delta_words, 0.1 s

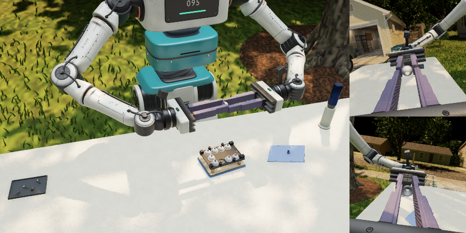R 150 604 866, 94 -1 35, 35 0 -94, 24. L 174 609 875, -94 2 -34, -34 1 94, 30. Base. Camera 831, 0 60 80, 100 0 0

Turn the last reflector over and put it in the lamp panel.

R close 3 L left 2 near 1
